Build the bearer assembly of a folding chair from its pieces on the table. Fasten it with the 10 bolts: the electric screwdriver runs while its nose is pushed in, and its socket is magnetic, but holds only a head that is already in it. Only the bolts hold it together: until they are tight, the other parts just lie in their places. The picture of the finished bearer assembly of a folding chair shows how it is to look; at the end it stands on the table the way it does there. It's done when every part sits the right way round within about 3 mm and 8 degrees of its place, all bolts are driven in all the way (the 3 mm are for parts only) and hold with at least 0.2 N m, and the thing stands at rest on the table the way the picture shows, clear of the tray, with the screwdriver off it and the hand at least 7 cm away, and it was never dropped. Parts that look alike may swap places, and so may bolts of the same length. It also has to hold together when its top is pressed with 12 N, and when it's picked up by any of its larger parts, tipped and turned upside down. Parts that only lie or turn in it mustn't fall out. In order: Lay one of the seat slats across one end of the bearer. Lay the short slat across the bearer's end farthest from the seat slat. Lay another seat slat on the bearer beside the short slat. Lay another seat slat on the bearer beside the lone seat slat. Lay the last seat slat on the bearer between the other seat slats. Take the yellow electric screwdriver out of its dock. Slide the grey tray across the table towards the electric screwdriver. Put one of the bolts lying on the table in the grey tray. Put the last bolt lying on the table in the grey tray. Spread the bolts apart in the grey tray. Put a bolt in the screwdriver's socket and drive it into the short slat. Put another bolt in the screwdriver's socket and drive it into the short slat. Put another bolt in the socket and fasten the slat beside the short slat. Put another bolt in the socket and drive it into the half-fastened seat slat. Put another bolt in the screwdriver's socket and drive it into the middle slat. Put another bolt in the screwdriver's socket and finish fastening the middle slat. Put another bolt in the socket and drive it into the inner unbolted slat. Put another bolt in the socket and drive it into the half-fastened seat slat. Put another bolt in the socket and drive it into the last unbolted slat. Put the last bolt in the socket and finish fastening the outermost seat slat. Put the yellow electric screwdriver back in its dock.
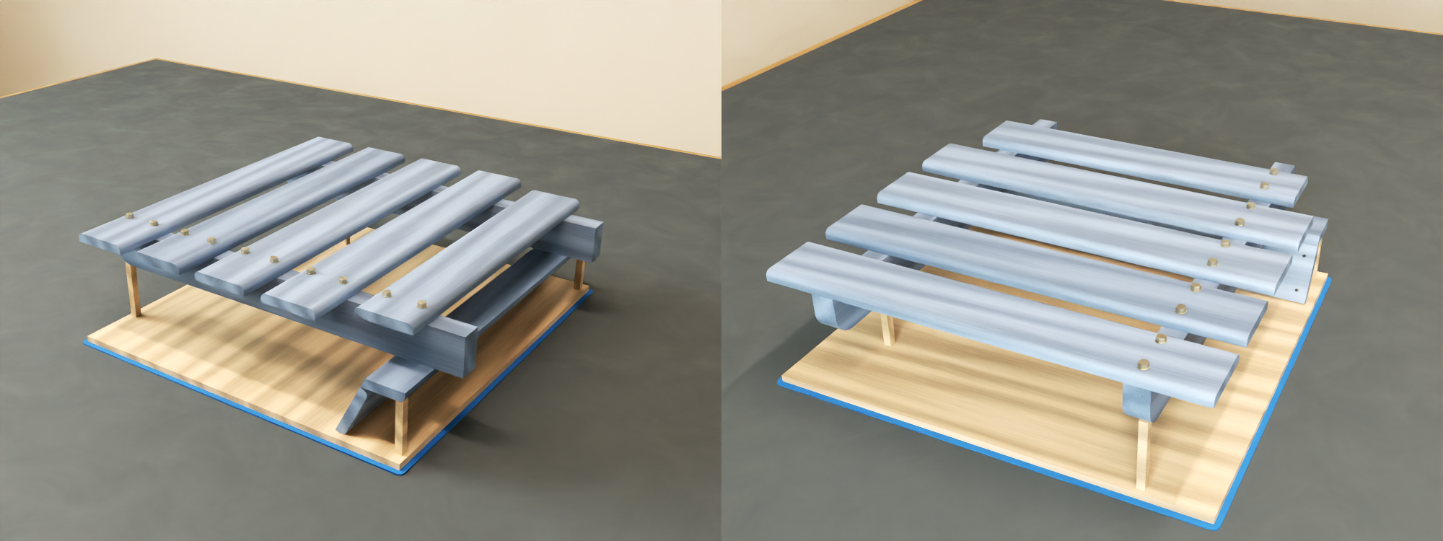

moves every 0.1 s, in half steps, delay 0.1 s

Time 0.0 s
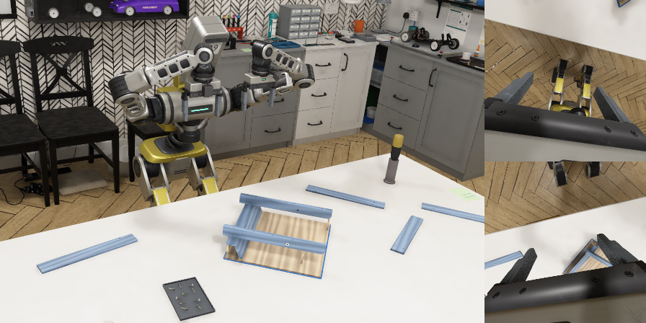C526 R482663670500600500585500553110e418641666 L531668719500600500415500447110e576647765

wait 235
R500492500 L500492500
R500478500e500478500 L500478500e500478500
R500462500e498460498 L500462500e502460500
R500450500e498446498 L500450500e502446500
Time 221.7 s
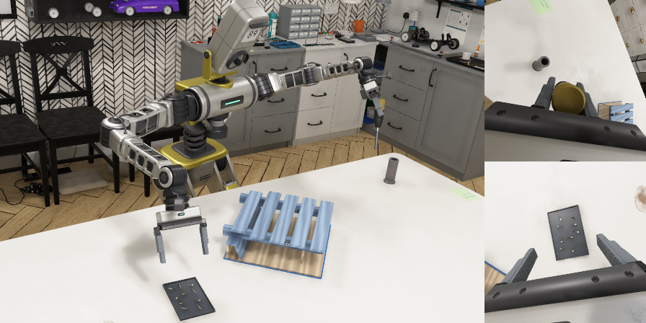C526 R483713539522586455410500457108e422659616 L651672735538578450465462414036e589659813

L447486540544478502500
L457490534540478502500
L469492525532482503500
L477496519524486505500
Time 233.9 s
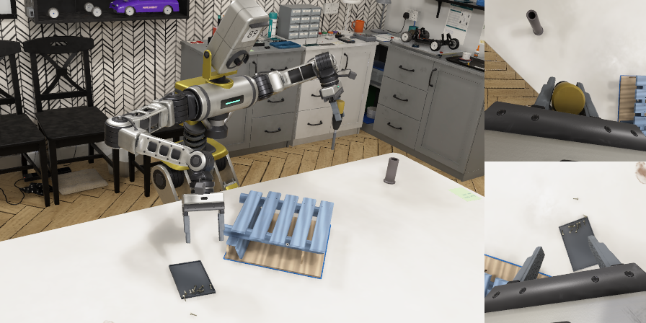C526 R495708552512586451403501477080e425658614 L609670713538591484460501408036e601641790

hold
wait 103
R498500500502498502505
R494508498510496504500
R488518496520496507515
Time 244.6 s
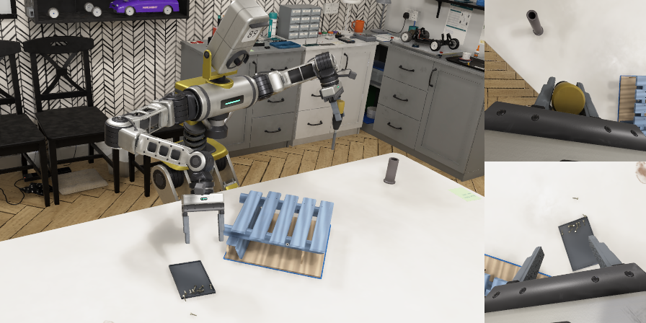C526 R495708552512587452403500476085e425658614 L609670713538591484460501408036e601641790

R480534493533494513500
R474544489545490516509
R474548491549488516500
R476548493544488512504
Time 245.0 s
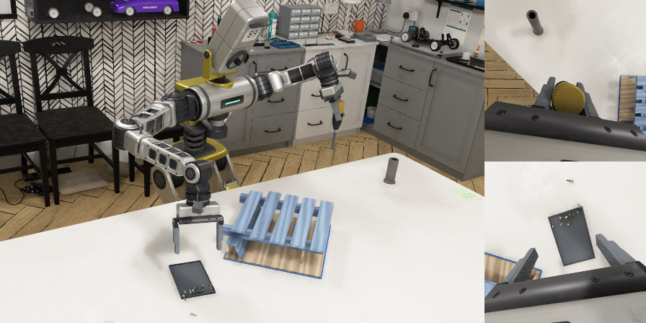C526 R490716550505597477404498470106e432658611 L609670713539591484460501408036e601641790

R482544495534492509500
R486538497522494505500
R492528498510498504500
R496520500
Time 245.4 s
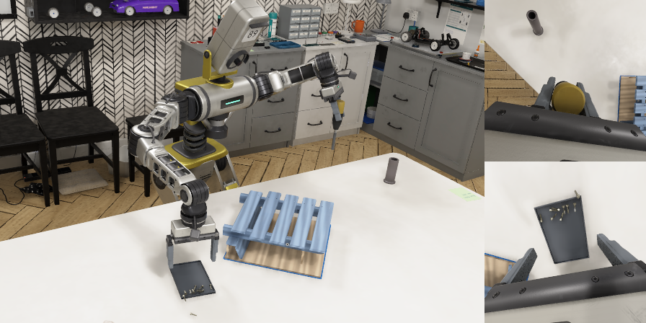C526 R487724549501600499406500465110e444660608 L609670713538591484460501408036e601641790

R500514500500500500500
R500510498
hold
hold
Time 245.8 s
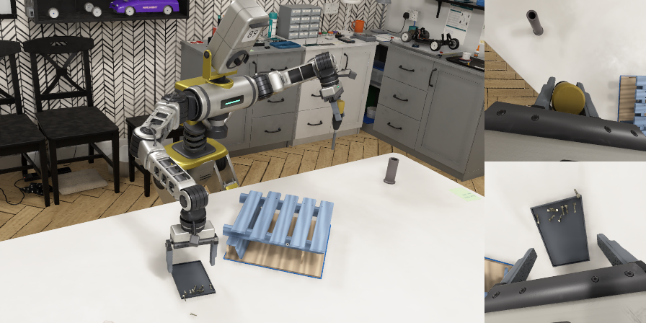C526 R487727549500600501406500465110e446662608 L609670713538591484460501408036e601641790

hold
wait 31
R500506502
R500520502
R502534502
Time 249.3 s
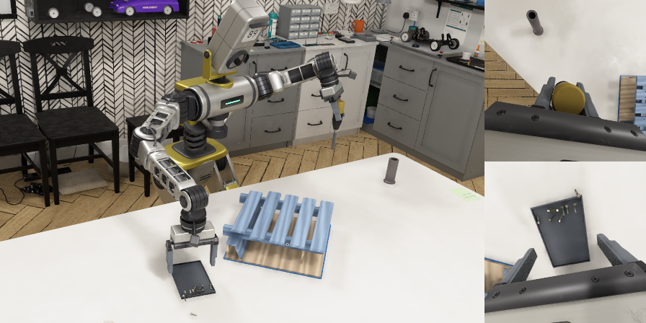C526 R487728549500600500406500465110e446662608 L609670713538591484460501408036e601641790

R502536502
R502530502
R500524500
R500520500
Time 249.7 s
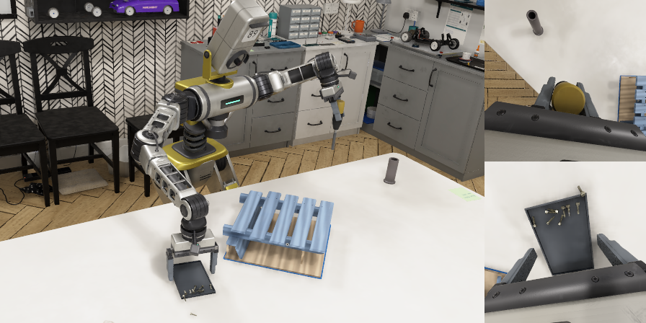C526 R487735550500600501406500465110e447665608 L609670713538591484460501408036e601641790

R498516500
R498510500
hold
hold
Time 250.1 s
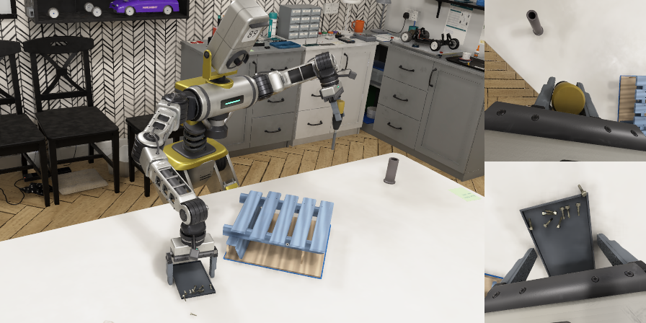C526 R487738550500600501406500465110e448666608 L609670713538591484460501408036e601641790

R500500500500498500470
hold
hold
hold
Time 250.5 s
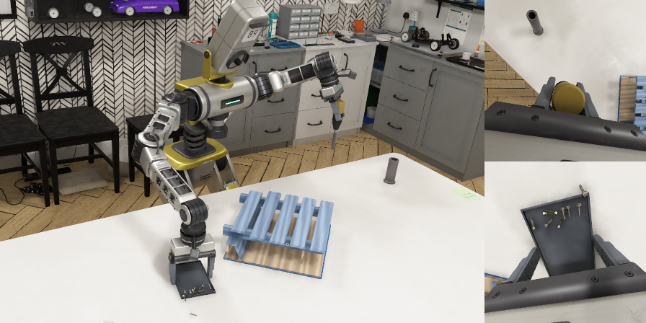C526 R487738550500600501407500464096e448666608 L609670713538591484460501408036e601641790

R500500500
hold
hold
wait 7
R498500504
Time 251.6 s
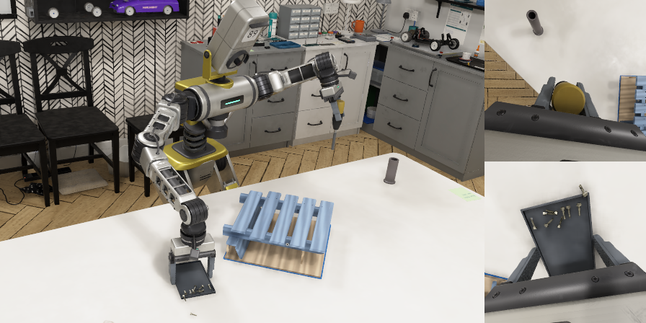C526 R487738550500600501407500464096e448666608 L609670713538591484460501408036e601641790

R493500514
R489500524
R485500533e464486505
R482500541502500502500 Le498494502
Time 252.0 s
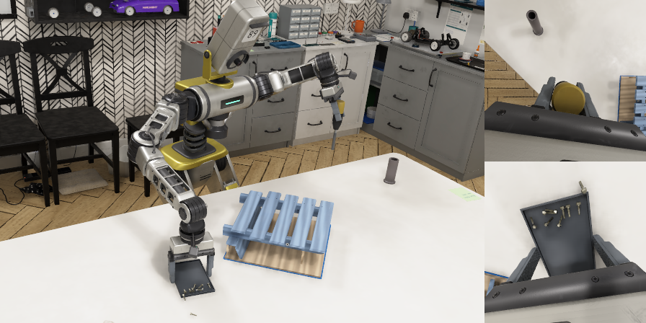C526 R487738551501600499407501464096e444666608 L609670713538591484460501408036e601641790

R478500547 L498496502
R472500555
R470500561504498500500
R468498565
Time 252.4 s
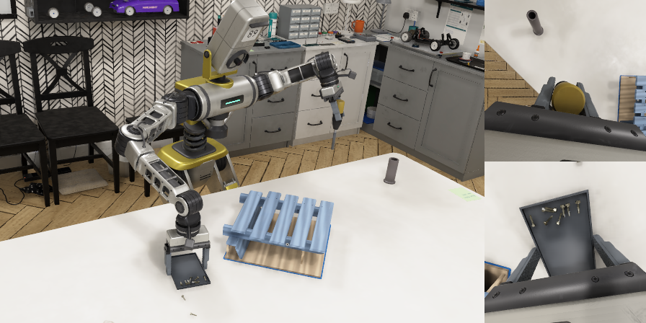C526 R483738560500600499407500464096e435662610 L609670713539591484460501408036e601641790

R469498567504498502500
R471498567
R470498565502498500500
R468498565
